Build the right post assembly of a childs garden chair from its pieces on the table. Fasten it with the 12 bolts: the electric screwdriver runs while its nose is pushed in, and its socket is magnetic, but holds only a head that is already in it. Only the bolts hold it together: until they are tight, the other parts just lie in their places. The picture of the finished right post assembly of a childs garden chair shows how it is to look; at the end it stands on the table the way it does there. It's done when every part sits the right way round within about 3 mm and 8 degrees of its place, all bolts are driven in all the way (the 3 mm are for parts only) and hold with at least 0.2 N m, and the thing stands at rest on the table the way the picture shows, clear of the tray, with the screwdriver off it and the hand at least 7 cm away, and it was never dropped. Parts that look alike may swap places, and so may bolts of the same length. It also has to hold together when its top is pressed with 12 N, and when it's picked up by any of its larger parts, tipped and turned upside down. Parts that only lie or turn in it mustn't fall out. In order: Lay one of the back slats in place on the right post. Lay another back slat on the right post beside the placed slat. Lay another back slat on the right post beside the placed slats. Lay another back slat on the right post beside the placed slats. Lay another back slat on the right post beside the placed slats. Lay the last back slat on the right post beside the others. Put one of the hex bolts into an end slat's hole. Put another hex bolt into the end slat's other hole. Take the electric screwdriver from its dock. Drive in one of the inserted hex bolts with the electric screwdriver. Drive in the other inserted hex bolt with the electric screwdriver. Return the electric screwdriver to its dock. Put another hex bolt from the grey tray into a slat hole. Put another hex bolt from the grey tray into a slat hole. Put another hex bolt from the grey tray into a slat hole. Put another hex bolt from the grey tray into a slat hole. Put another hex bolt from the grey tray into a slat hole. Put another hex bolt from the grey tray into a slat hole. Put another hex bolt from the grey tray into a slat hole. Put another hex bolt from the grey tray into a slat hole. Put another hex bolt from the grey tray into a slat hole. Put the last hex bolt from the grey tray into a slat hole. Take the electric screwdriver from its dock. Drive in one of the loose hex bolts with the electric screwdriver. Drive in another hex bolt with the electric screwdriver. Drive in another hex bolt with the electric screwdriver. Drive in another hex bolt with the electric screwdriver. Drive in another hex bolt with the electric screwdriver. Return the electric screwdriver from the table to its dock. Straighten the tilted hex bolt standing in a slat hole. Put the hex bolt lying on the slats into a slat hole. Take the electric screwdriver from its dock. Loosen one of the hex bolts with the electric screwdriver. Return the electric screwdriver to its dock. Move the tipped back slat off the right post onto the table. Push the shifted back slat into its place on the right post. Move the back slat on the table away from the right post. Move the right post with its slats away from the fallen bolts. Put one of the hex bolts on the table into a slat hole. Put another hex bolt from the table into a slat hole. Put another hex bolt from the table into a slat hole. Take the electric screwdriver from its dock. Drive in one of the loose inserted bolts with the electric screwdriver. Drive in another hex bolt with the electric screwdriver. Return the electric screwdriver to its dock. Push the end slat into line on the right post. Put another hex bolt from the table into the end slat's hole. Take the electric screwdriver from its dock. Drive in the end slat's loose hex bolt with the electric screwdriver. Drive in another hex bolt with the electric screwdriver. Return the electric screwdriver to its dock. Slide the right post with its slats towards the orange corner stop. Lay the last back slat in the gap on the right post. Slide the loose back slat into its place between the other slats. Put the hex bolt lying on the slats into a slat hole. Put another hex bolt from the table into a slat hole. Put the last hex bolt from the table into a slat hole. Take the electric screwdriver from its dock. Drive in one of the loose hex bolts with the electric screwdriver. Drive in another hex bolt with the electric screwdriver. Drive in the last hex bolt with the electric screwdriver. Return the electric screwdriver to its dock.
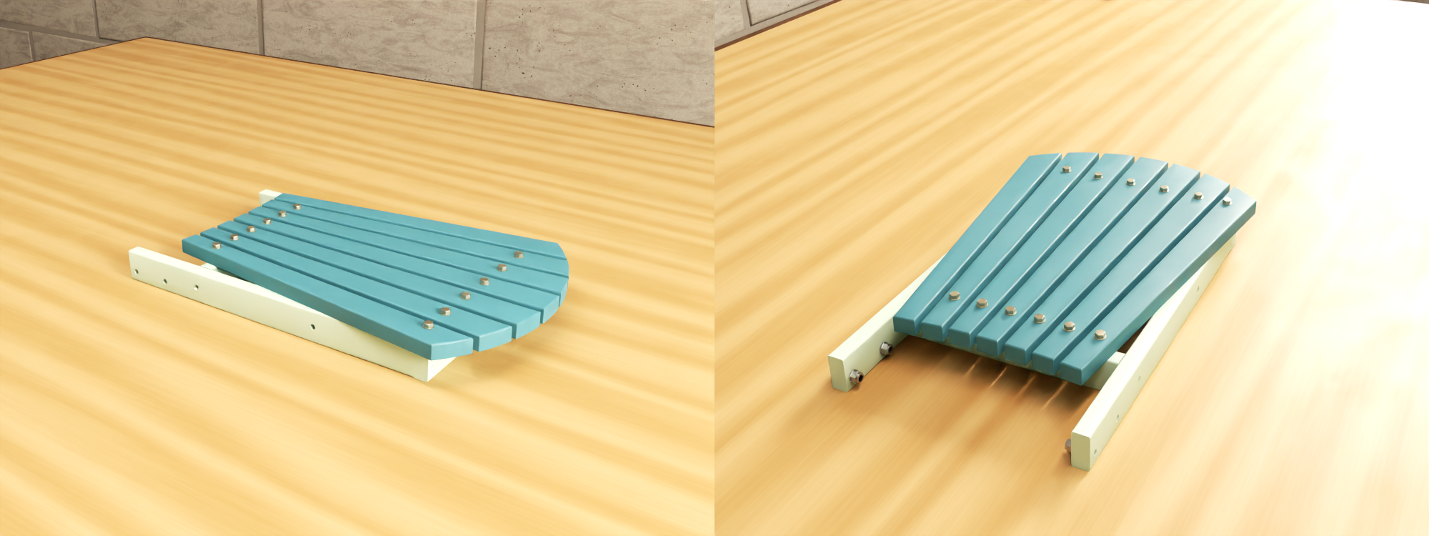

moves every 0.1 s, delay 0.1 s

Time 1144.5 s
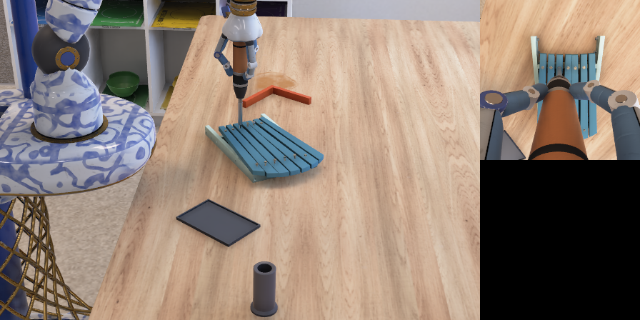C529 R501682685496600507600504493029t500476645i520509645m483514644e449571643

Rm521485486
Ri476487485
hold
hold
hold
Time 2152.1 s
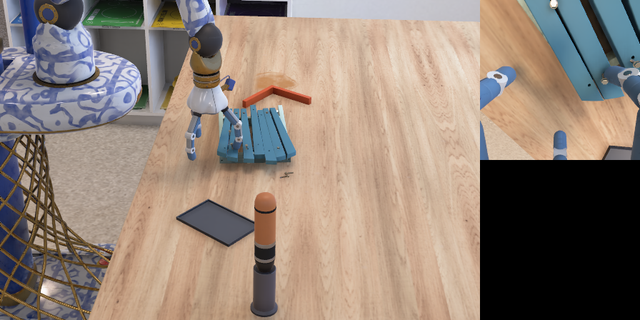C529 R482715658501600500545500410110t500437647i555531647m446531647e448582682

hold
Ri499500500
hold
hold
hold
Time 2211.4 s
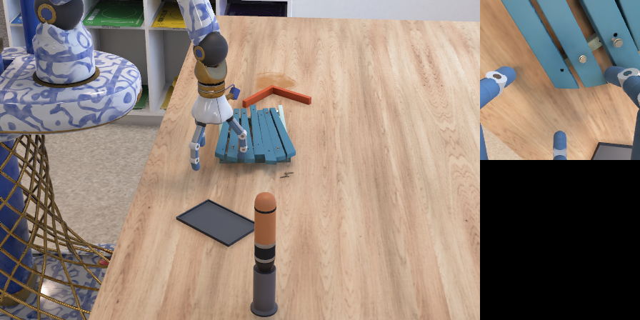C529 R485717650500600501545501411110t500437646i555532647m445531647e450586677

hold
hold
hold
hold
hold
hold
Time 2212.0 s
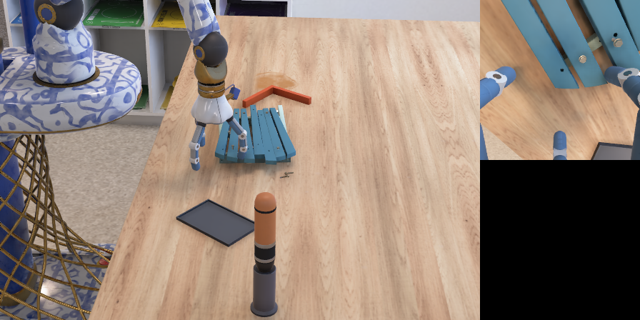C529 R485717650500600501545501411110t500437646i555532647m445531647e450586677

hold
hold
hold
hold
R500501501
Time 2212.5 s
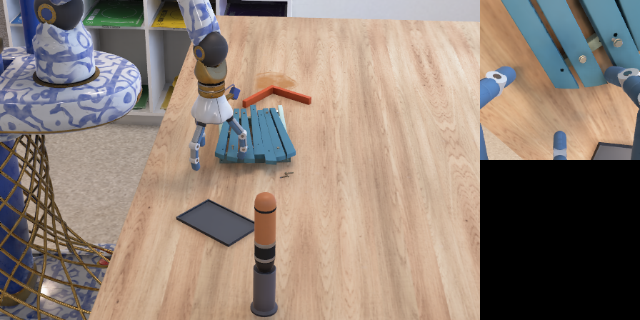C529 R485717650500600501545501411110t500437646i555532647m445531647e450586677

hold
hold
hold
hold
hold
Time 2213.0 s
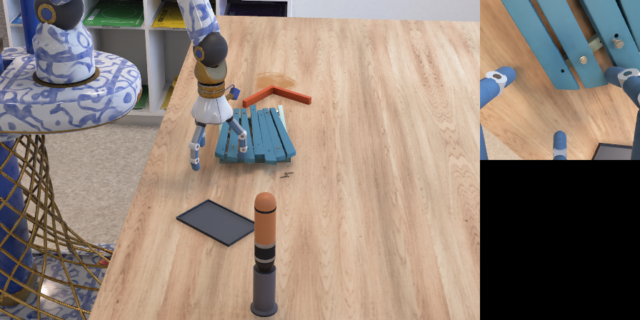C529 R485717650500600501545501411110t500437646i554532647m445531647e450586677

hold
hold
Ri502500499
R499500500
R498500500
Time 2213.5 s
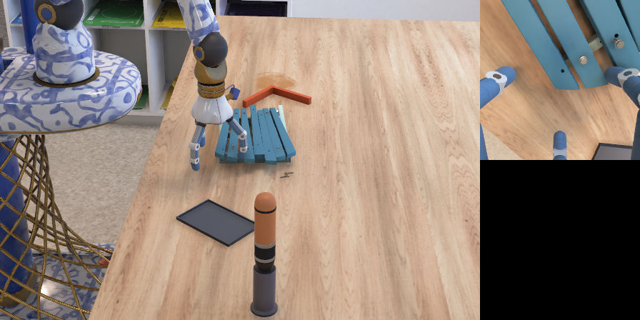C529 R485717650500600501545501411110t500437646i554532646m445531647e450586677

hold
hold
R499500500i500499501
hold
Ri499499501
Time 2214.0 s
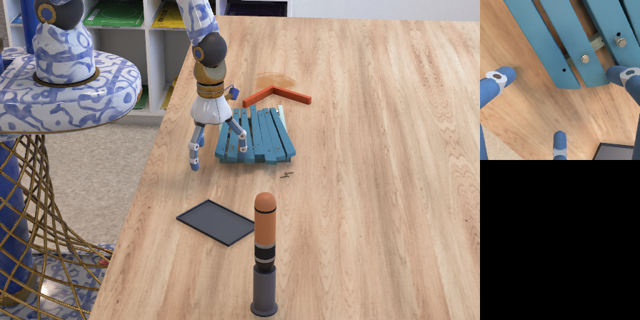C529 R484717650500600501545501411111t500437646i557532646m445531647e450586677

hold
Ri498499500
hold
Ri497498500
Ri497498501
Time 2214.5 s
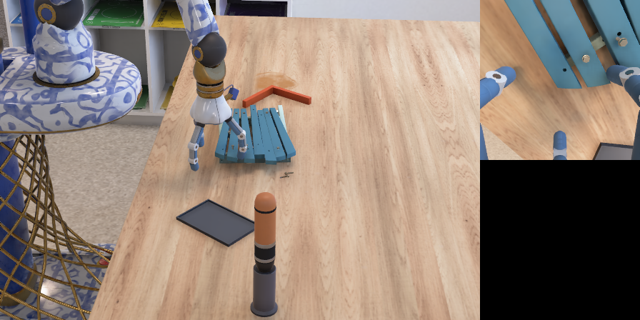C529 R484717650500600501545501411111t500437646i556532646m445531647e450586677

Ri497498501
Ri496498501
hold
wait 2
Ri496498500
Ri495498500
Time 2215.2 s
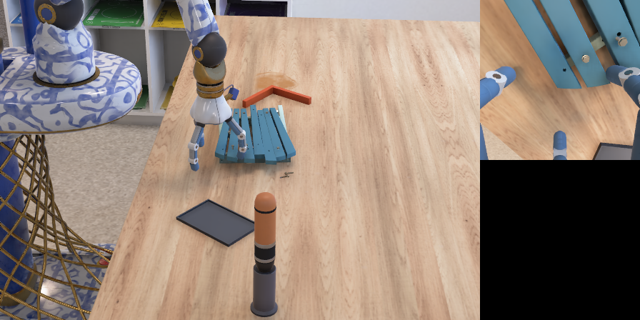C529 R484717650500600501545501411111t500437646i556532647m445531647e450586677

hold
hold
R499499500
R498499500
Ri495497501
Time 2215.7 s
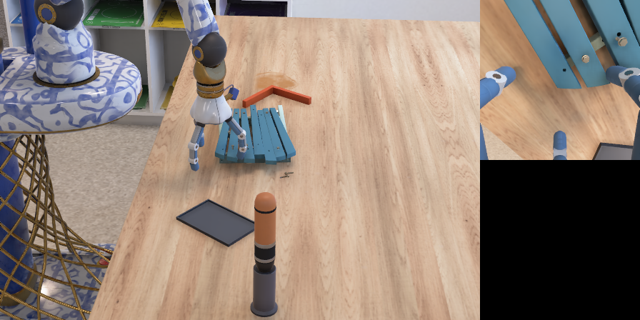C529 R484717650500600501545501411111t500437646i555532646m445531647e450586677

hold
R499500500i495497501
hold
Ri494497501
hold
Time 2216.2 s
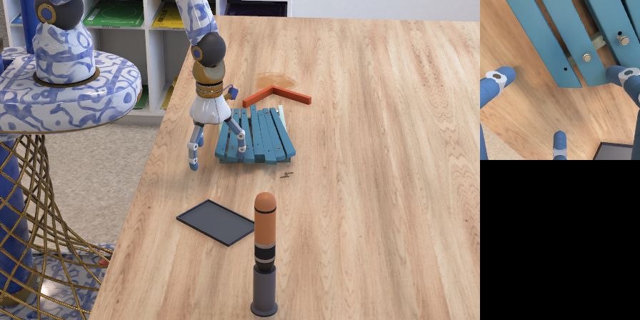C529 R484717650500600501545501411110t500437646i555532646m445531647e450586677

hold
hold
hold
hold
Ri493497501
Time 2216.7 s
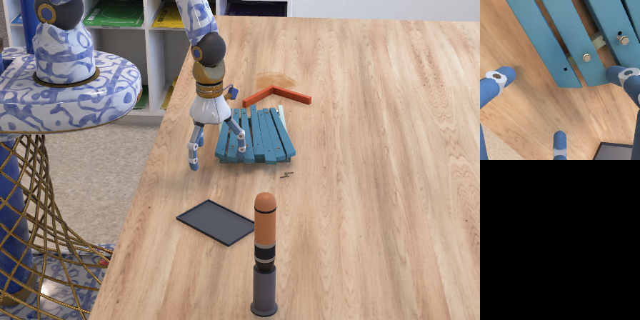C529 R484717650500600501545501411110t500437646i555532647m445531647e450586677

hold
hold
hold
hold
hold
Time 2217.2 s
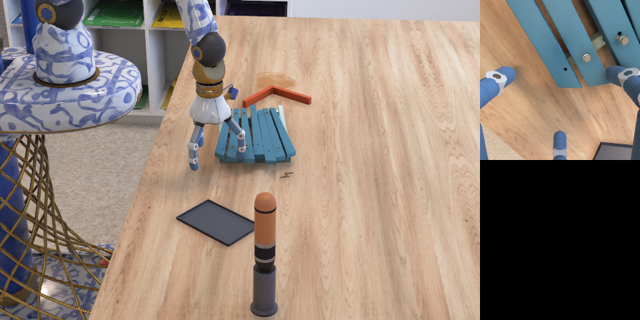C529 R484717650500600501545501411110t500437646i555532647m445531647e449586677

Ri493496501
hold
hold
hold
R498500500
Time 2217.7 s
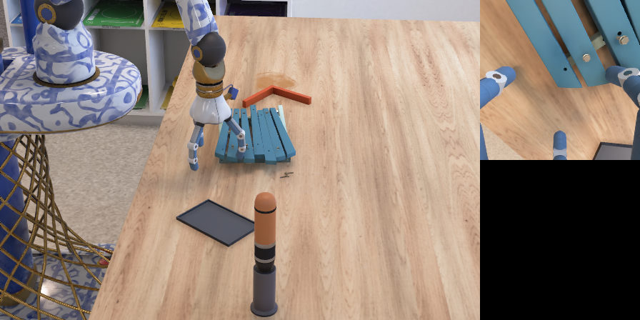C529 R484717650500600501545501411110t500437646i555532647m445531647e449586677

hold
hold
hold
Ri493497500
hold
